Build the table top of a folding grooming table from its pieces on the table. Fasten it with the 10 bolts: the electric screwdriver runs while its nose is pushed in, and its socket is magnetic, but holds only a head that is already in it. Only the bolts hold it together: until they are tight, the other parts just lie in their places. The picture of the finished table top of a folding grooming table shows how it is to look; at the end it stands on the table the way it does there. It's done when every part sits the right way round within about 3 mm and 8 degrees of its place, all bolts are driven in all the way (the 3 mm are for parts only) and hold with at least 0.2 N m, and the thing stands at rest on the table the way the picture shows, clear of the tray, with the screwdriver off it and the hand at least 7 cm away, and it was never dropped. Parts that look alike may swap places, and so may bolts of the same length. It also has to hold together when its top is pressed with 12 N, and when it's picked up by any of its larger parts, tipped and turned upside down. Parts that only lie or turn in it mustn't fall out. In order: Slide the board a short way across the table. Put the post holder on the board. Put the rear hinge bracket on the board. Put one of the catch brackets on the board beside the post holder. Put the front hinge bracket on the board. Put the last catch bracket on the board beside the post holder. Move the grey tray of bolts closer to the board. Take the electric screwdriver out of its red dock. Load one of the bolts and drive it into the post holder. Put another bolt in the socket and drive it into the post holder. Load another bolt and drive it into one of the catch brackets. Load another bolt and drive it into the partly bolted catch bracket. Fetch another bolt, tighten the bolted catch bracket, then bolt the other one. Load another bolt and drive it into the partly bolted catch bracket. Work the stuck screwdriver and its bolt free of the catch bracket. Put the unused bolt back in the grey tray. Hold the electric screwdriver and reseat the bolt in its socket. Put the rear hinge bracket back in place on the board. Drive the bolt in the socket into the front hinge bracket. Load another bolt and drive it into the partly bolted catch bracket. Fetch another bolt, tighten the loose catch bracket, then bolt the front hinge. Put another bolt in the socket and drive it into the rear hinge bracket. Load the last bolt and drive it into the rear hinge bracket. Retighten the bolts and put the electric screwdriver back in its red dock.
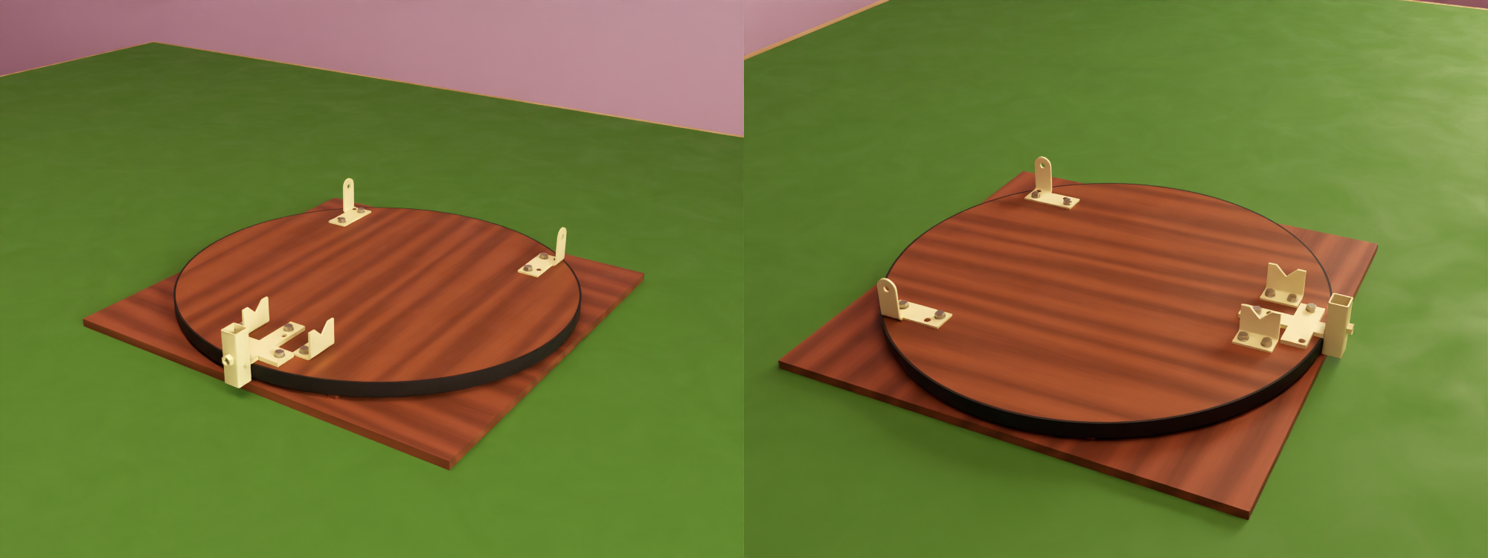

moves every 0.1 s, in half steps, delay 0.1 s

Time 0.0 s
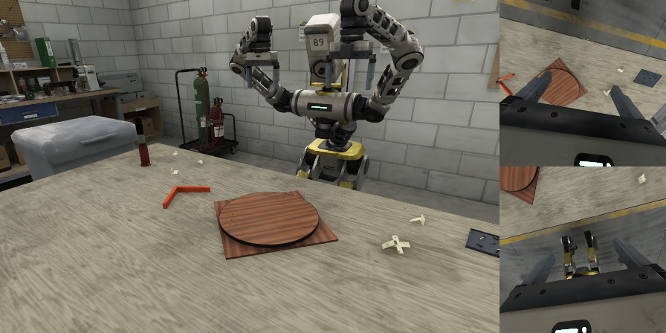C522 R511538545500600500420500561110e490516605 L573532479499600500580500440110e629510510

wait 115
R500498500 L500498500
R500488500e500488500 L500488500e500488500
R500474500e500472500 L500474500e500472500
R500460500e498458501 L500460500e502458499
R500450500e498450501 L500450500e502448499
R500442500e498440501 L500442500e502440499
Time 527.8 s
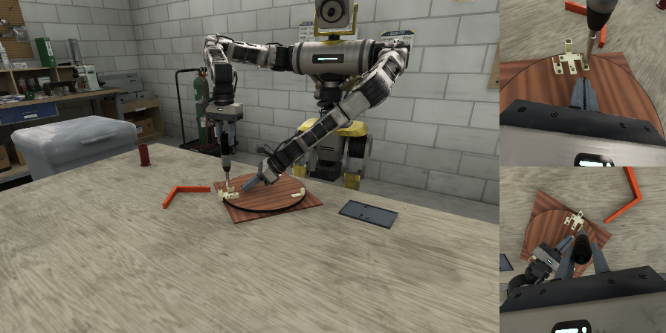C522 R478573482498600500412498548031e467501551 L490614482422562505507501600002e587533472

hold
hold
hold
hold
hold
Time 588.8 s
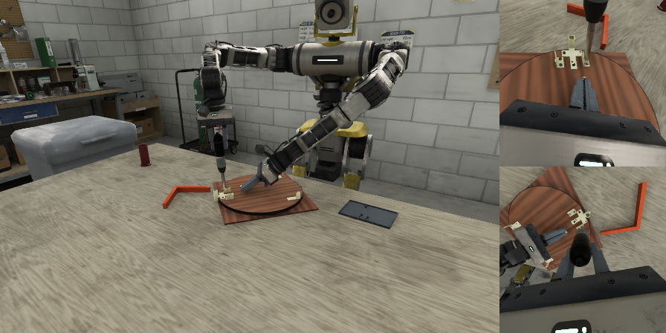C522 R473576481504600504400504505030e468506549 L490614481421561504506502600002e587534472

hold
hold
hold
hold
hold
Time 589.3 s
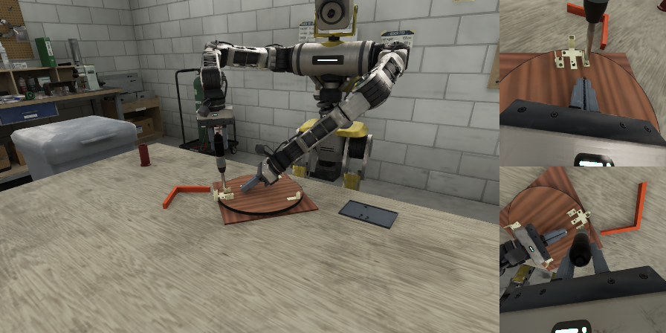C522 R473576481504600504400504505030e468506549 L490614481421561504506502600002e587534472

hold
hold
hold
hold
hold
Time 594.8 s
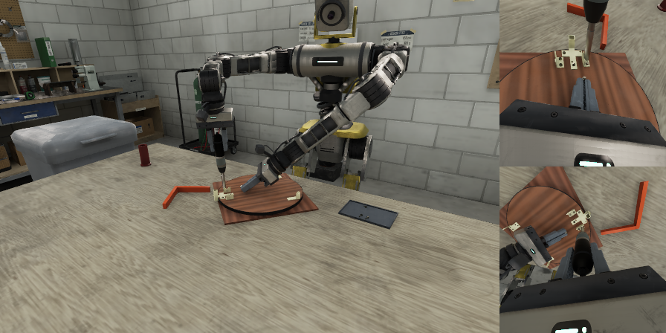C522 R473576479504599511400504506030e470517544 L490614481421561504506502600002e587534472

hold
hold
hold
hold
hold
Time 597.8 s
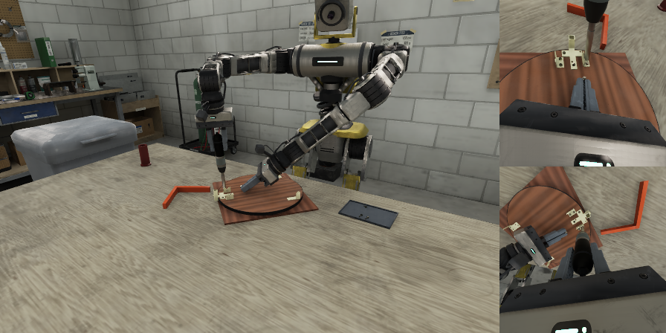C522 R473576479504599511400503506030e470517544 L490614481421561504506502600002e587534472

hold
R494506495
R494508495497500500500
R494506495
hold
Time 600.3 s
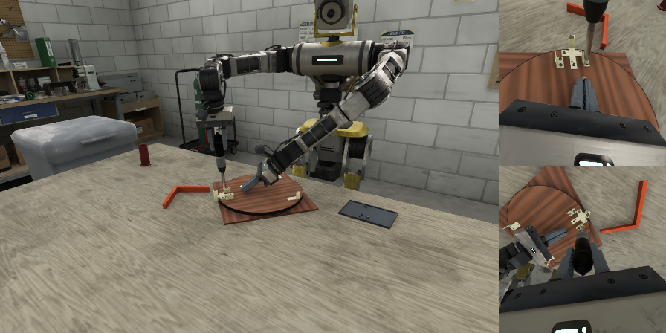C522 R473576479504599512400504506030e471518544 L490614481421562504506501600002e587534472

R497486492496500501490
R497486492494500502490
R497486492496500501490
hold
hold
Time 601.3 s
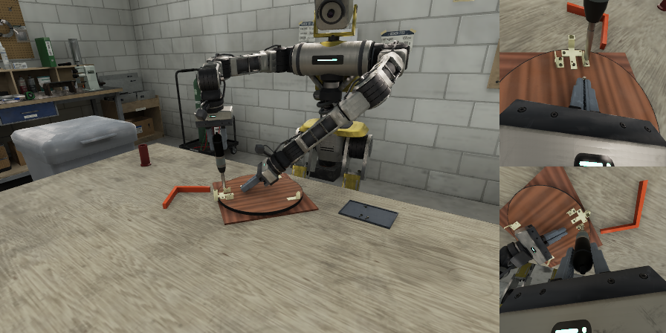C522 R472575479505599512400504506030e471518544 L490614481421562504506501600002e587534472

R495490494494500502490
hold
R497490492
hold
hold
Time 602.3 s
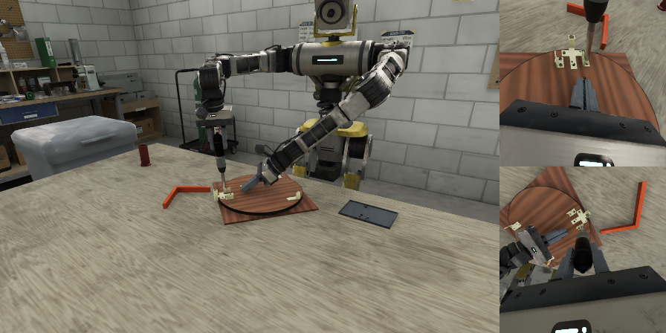C522 R473575479504599511400504506030e470518544 L490614481421562504506502600002e587534472

hold
hold
hold
hold
hold
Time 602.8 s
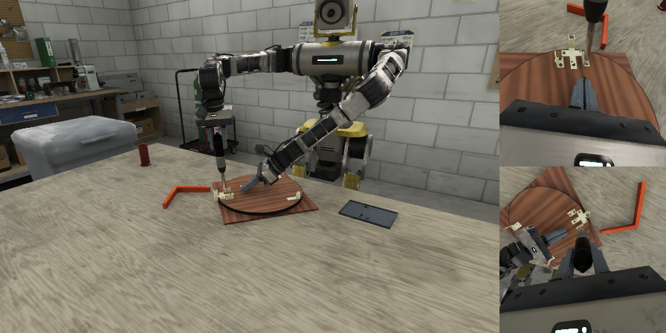C522 R473575478504599511400504506030e470518544 L490614481421562504506502600002e587534472

hold
hold
hold
hold
hold
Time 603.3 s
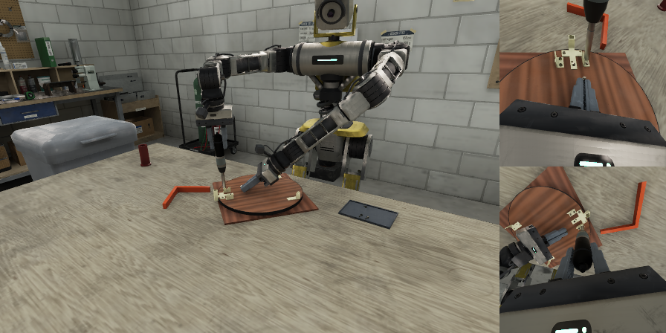C522 R473575478504599511400504506030e470518544 L490614481421562504506502600002e587534472

hold
hold
hold
hold
hold
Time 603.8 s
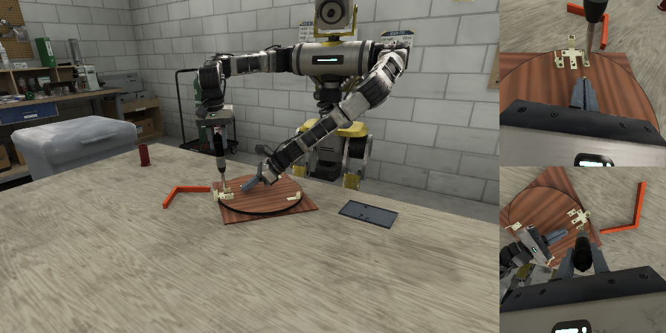C522 R473574478505599511400504506030e471518544 L490614481421562504506502600002e587534472

hold
hold
hold
hold
hold
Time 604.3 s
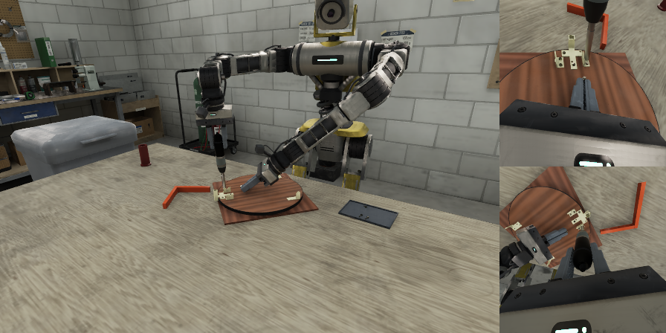C522 R473574478504599511400504506030e470517544 L490614481421562504506502600002e587534472

hold
hold
hold
R496500495
R496498495
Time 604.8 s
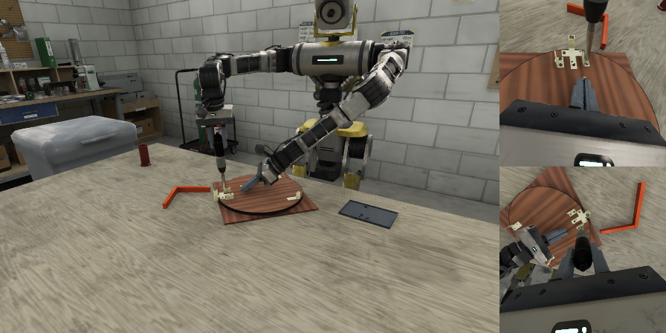C522 R473574478504599511400503506030e470517544 L490614481421562504506502600002e587534472

hold
R494498495497500500490
R496500495498500501490
R496500495497500502490
hold
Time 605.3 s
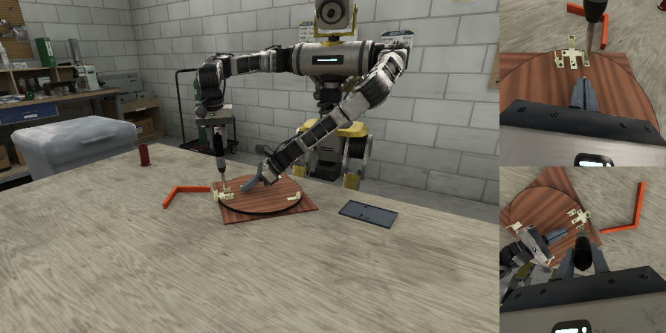C522 R473574478504599512400504506030e471517544 L490614481421562504506502600002e587534472

hold
R495500496
R496500498496500501500
R497502500496500501500
R498502501494500502500
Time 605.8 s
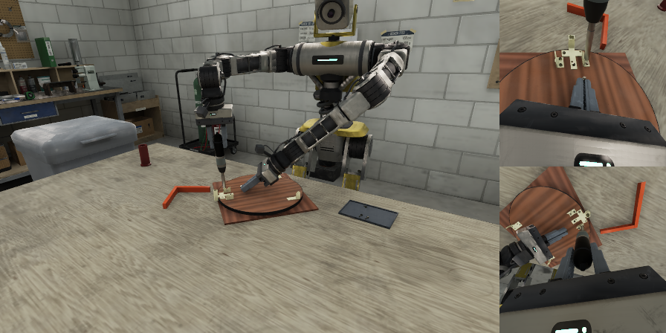C522 R473574478504599511400503506030e470517544 L490614481421562504506502600002e587534472

R498502501
R498502501495500504500
R500502500
R500502500495500504500
R500502497498500504500
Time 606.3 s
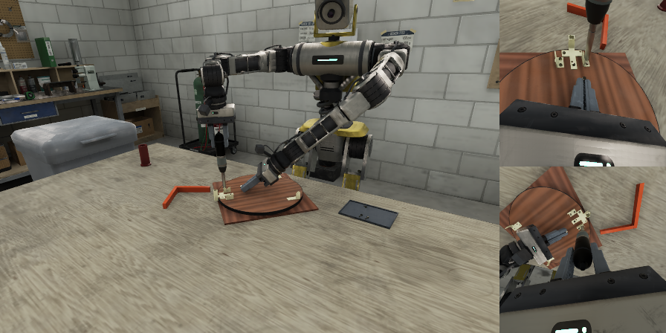C522 R473574479502600508400502506030e469517547 L490614481421562504506502600002e587534472

R500502497498500504500
R500504497496500505500
R499502498
R499504496498500504500
R500504497496500505500
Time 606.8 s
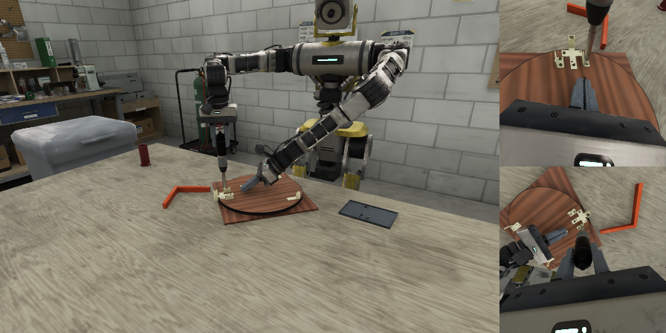C522 R474573480500600507400500506030e468517547 L490614481421562504506502600002e587534472

R500504497
R499504498
R499504498495500504500
R502506499496500505500
R502504499496498505500
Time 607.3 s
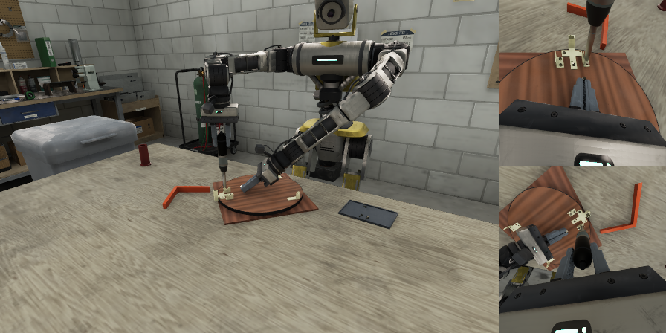C522 R475573480498600506400498506030e468517548 L490614481421562504506502600002e587534472

R500504500495498504500
R500504500496500505490
R500504500495500504490
R502504499496500505490
hold
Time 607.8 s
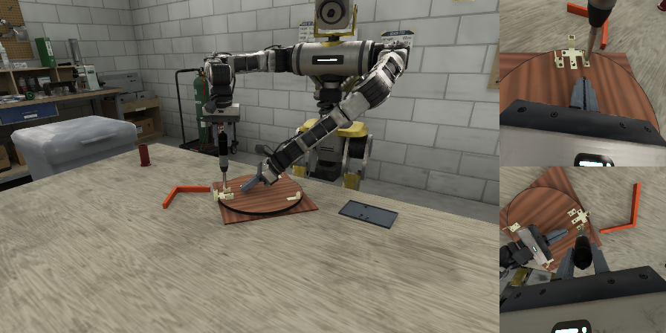C522 R476573481497600505400496506030e467517549 L490614481421562504506502600002e587534472

R499506498495498504500
hold
hold
R499506496
R499508496498500504470
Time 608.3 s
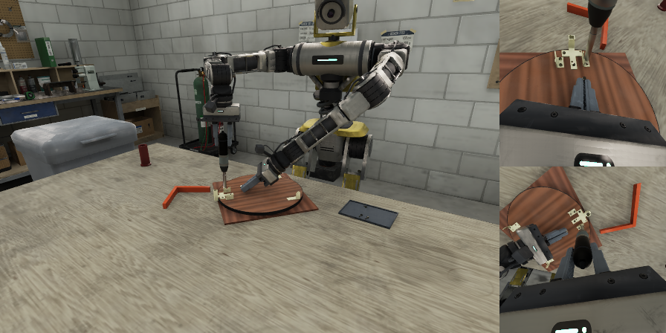C522 R476573481496600504400496506030e467517550 L490614481421562504506502600002e587534472

R500506497
hold
hold
hold
hold
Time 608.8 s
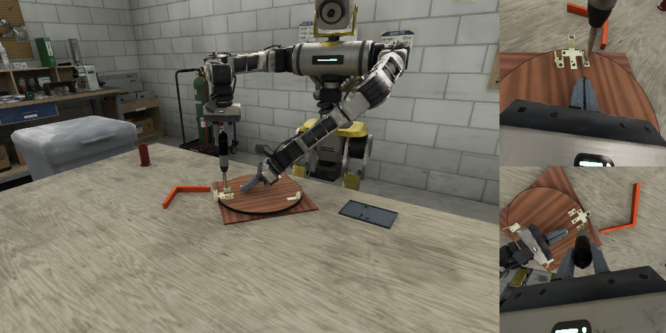C522 R476573481496600505400496507030e467516549 L490614481421562504506502600002e587534472

hold
hold
hold
hold
R499508496
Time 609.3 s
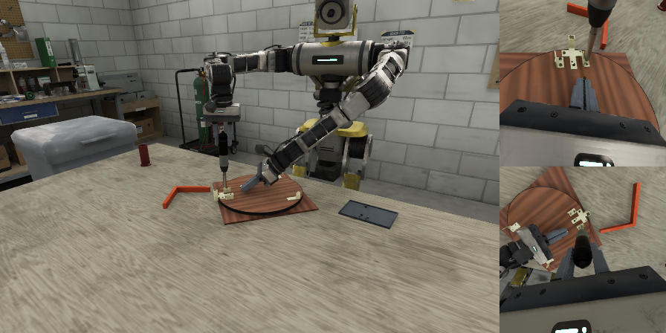C522 R476573481496600505400496507030e467516549 L490614481421562504506502600002e587534472

hold
hold
R499506498495498504500
hold
hold
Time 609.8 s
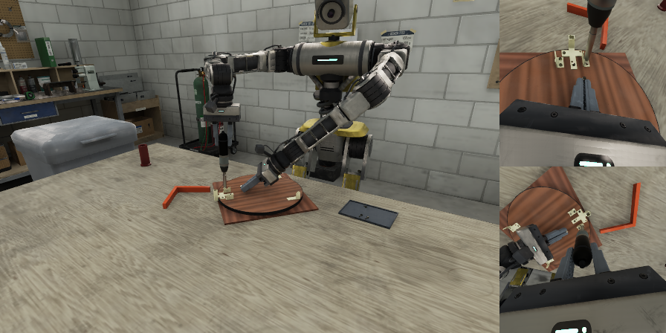C522 R476573481496600505400496506030e467516549 L490614481421562504506502600002e587534472

hold
hold
hold
R499510496
R498506497
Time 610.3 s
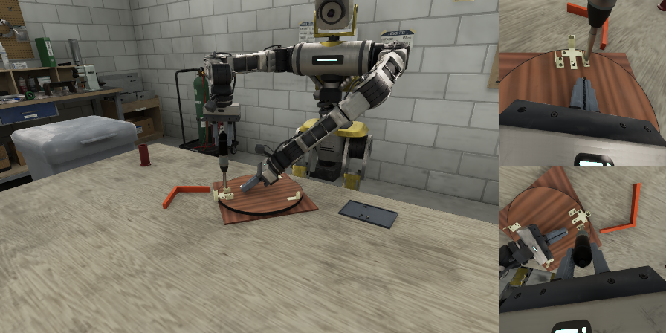C522 R476573481496600504400496506030e467516550 L490614481421562504506502600002e587534472

R499506498
R500506500495498506500
R501508502495500506500
R501506502494500505500
hold
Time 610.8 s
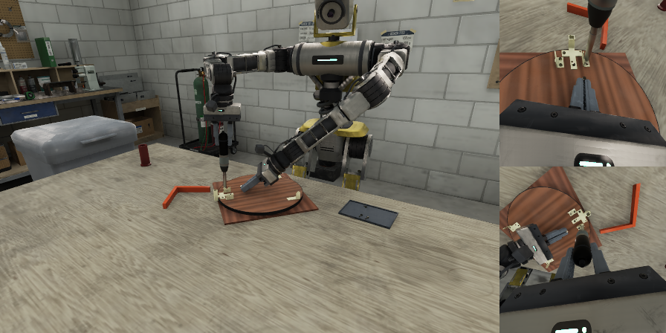C522 R476573481496600504400496506030e467516550 L490614481421562504506502600002e587534472

R498506501494498505500
R500506503494498505500
R500506503494500505500
R498506504
R499506506494498505500
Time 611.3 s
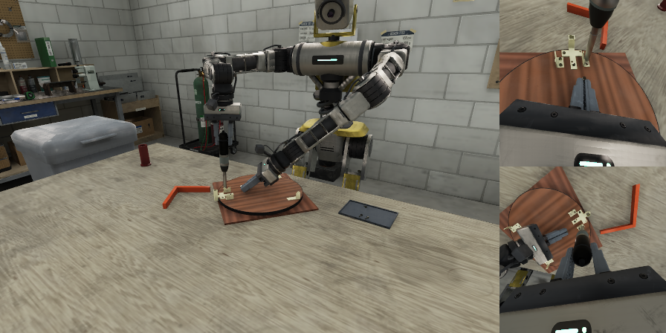C522 R476573482496600501400496507030e465517552 L490614481421562504506502600002e587534472

R499508506
R498508504495500504500
R498508504495500504500
R496508505495500504500
R496508505495498504500
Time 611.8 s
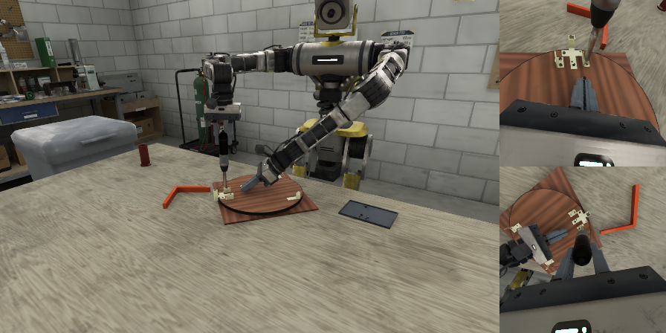C522 R476573483496600498400496507030e464517555 L490614481421562504506501600002e587534472

R496508505494498502500
R496508505
R496508505494500502500
R496508505
R496508505494500502500
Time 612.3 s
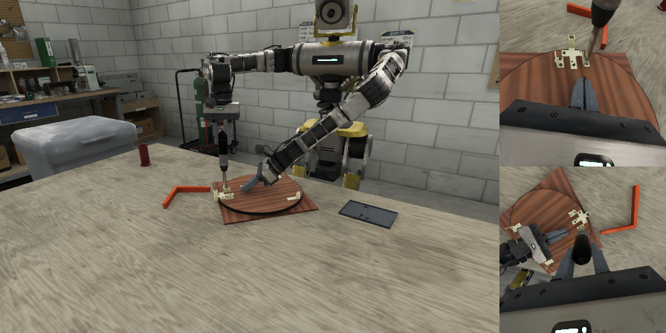C522 R475573484498600496400498507030e464517557 L490614481421562504506501600002e587534472

R495508506
R495508506496498501500
hold
R496508505
hold
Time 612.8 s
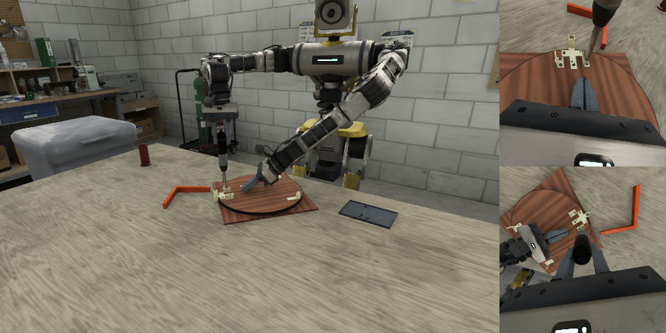C522 R475573484499600495400499506030e463517558 L490614481421562504506501600002e587534472

hold
hold
R498508504497500502500
hold
hold
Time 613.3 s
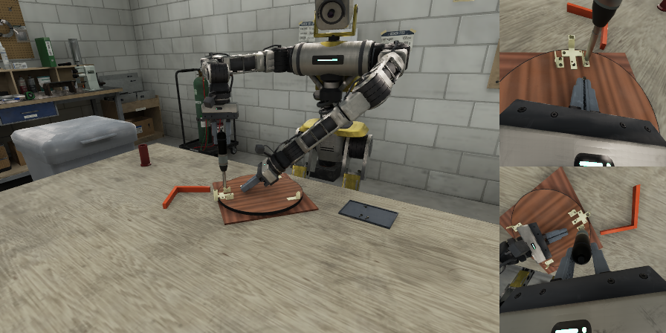C522 R475573484499600495400499506030e463517558 L490614481421562504506501600002e587534472

hold
hold
R496508505497500502500
hold
hold
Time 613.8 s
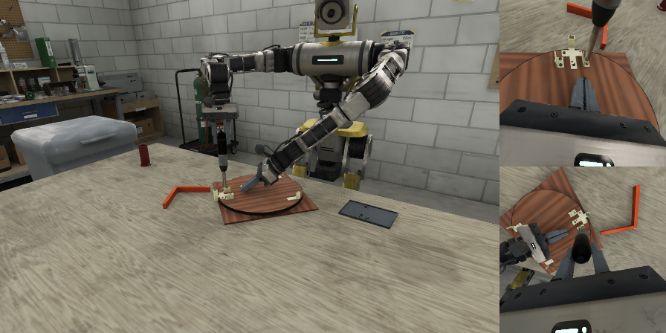C522 R475573484499600494400499506030e463517558 L490614481421562504506501600002e587534472

R497508502
hold
hold
hold
hold
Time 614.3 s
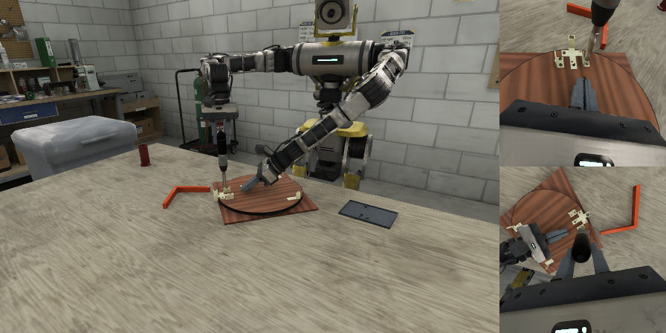C522 R475573484499600495400500506030e463517558 L490614481421562504506501600002e587534472

hold
hold
hold
R497508502
hold
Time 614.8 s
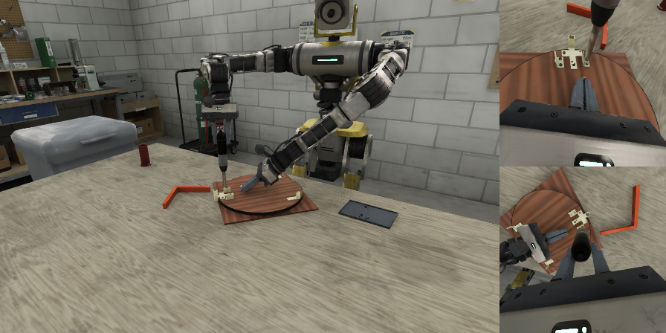C522 R475573485499600494400500506030e463517559 L490614481421562504506501600002e587534472

hold
hold
hold
hold
hold
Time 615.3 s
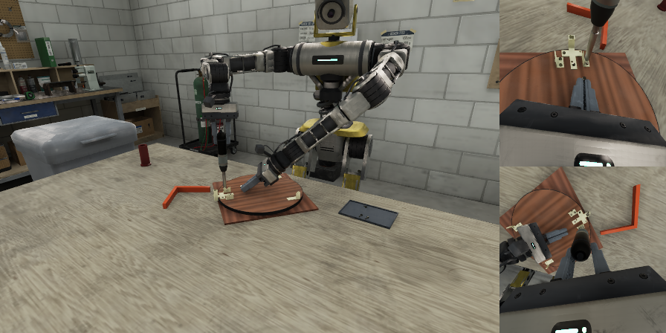C522 R475573485499600494400500506030e463517559 L490614481421562504506501600002e587534472

hold
hold
hold
hold
hold
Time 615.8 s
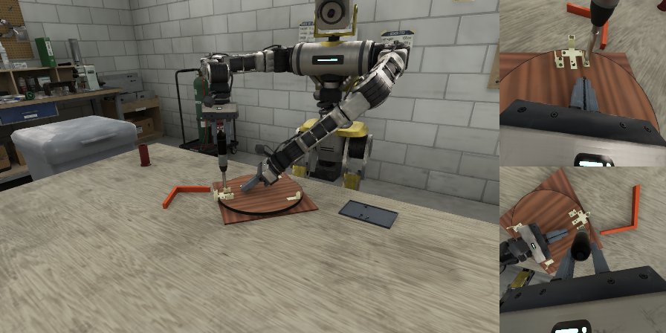C522 R475573485499600494400499506030e463517559 L490614481421562504506501600002e587534472

hold
R497510502
R497508502
hold
hold
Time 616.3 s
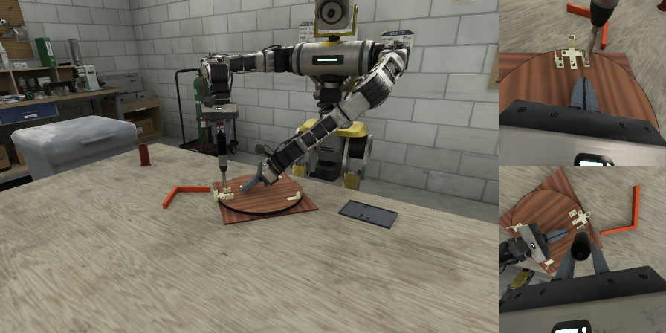C522 R475573485499600494400499506030e463517559 L490614481421562504506501600002e587534472

R498508501
hold
hold
R497510502
R497508502
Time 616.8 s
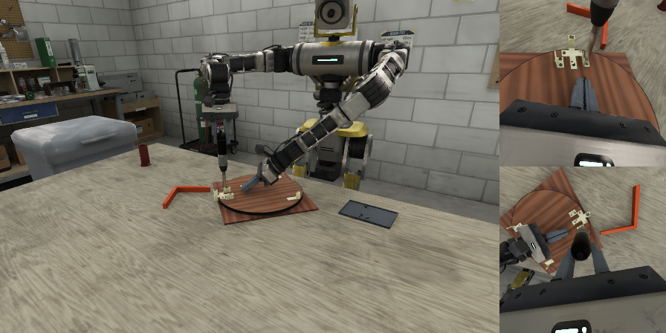C522 R475573485499600494400499507030e463517559 L490614481421562504506501600002e587534472

hold
hold
hold
R497510500
R497508500
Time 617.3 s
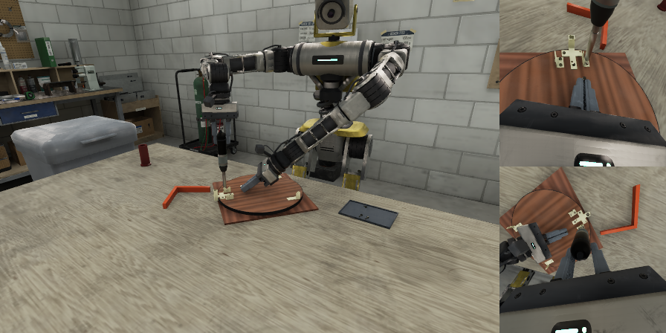C522 R475573485499600494400499506030e463517559 L490614481421562504506501600002e587534472

hold
hold
hold
hold
hold
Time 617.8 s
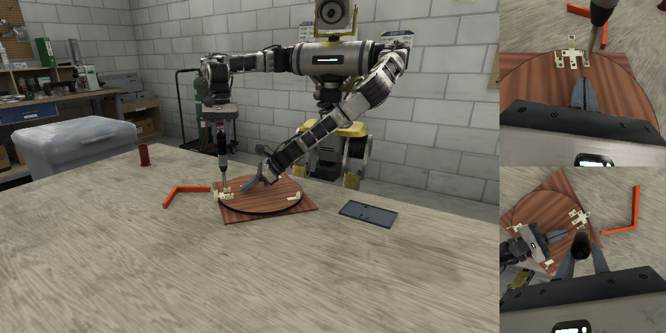C522 R475573485499600494400499506030e463517559 L490614481421562504506501600002e587534472

hold
hold
hold
hold
hold
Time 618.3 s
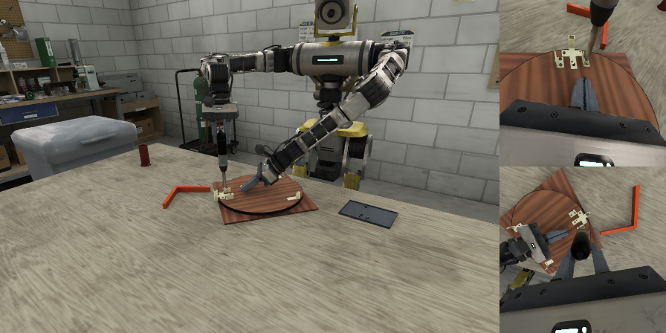C522 R475573485499600494400499506030e463517559 L490614481421562504506501600002e587534472

hold
hold
R498510501
R498508501
hold
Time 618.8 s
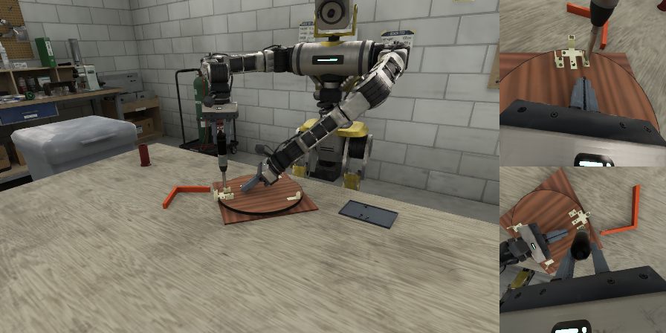C522 R475573485499600494400500506030e463517559 L490614481421562504506501600002e587534472

R496506501
R494506499501500502500
R495506496504500499500
R494506495507500500500
R492504493510500497500
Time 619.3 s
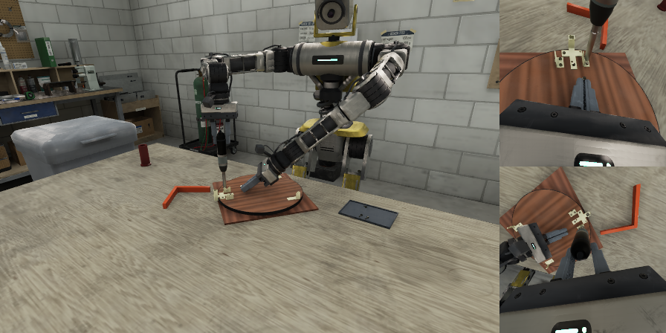C522 R474573484500600495400500507030e463517558 L490614481421562504506501600002e587534472

R491504491513500498500
R490502493513500498500
R490502493513500498500
R491500494513500498500
R492500496512500499500
